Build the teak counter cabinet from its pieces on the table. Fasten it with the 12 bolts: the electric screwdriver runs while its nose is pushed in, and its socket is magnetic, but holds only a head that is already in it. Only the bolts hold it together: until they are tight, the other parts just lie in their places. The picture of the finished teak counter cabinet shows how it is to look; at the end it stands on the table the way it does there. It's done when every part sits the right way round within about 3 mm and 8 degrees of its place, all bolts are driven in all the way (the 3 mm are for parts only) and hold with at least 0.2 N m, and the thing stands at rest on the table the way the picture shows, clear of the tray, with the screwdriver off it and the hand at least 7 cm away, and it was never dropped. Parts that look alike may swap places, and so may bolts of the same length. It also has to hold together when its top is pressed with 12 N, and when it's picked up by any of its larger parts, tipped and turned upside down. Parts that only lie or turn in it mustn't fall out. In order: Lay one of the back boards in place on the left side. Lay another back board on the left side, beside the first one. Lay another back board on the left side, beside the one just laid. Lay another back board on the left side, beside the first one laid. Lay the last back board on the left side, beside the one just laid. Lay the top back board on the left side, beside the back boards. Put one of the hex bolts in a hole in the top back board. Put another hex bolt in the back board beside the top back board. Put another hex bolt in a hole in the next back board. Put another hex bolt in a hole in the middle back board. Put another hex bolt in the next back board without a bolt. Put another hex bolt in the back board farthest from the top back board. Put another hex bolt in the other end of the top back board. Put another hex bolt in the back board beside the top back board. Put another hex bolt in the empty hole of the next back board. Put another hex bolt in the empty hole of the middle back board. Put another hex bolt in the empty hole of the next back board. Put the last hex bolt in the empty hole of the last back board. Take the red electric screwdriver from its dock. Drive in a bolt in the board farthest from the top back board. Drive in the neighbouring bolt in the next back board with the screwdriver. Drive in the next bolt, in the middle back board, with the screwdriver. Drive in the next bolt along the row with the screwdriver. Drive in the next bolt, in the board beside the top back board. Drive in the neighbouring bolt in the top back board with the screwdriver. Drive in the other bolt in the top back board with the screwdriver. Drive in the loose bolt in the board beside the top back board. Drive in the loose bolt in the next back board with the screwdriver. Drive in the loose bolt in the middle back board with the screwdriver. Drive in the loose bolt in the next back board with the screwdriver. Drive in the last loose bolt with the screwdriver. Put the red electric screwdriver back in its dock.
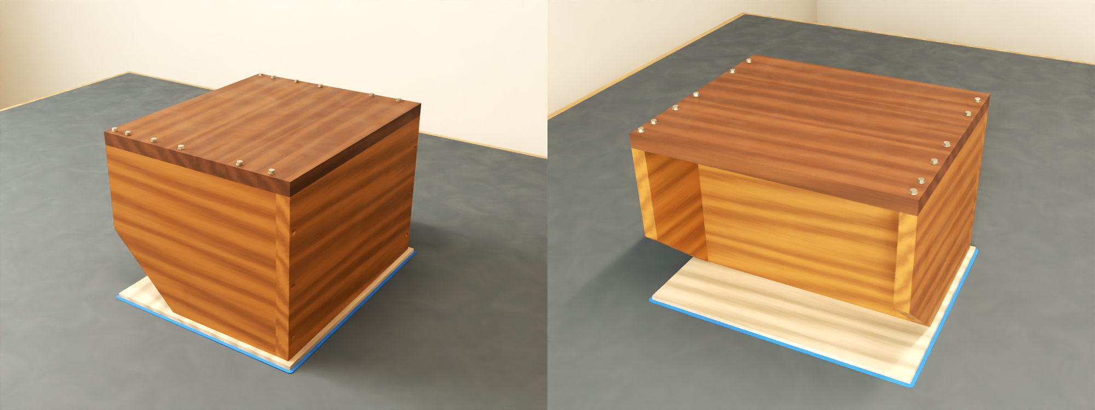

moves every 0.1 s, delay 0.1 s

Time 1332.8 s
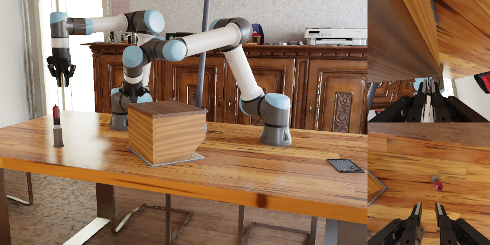C513 R366556669500600500403500524027 L446571661491568572401500487006

hold
hold
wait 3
L500500499
hold
L499501500
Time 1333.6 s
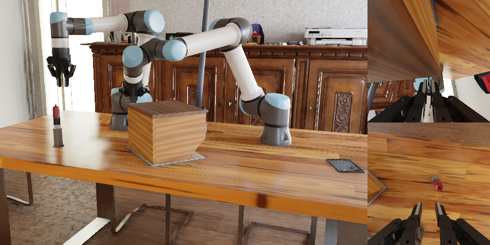C513 R366556669500600500403500524027 L446571661491568572401500487006

L499502500
L499503500
L500503500
hold
hold
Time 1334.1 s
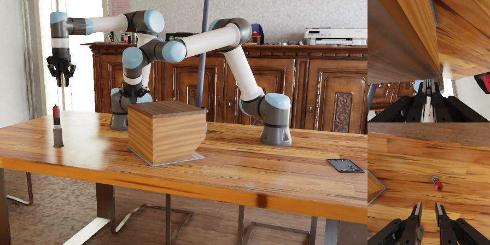C513 R366556669500600500403500524027 L446572661491568572401500487006

L500500500
hold
hold
hold
hold
L500500500500500500504
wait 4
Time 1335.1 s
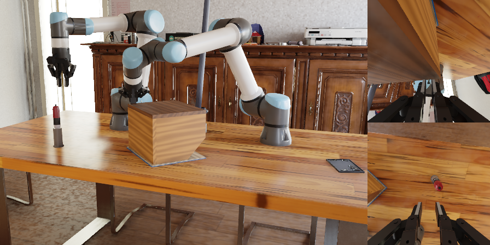C513 R366556669500600500403500524027 L446572661491568572401500487010

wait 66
L500496500
L500488500
L501477500
L502466500
L508459499499501502500
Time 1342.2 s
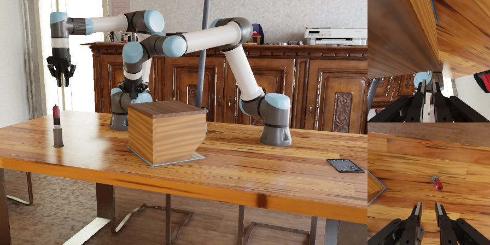C513 R366556669500600500403500524027 L446565661491569572401500487010

L522461496497503504500
L535466492495506506500
L544478489494509508500
L550489487493510509500
L553498487493511509500
